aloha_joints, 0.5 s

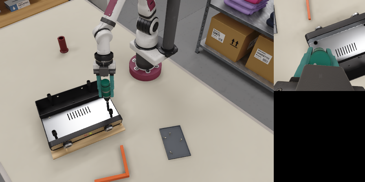R joints -14 8 125 11 38 -62, 339 128 182, 21 24 -95, 76 -65 0, 35. Camera 692 695 970, -44 -48 -76, -75 66 1
[-0.236, 0.141, 2.189, 0.184, 0.662, -1.076, 0.43]

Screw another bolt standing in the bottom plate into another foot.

[-0.228, 0.096, 2.147, 0.127, 0.771, -1.091, 0.00]
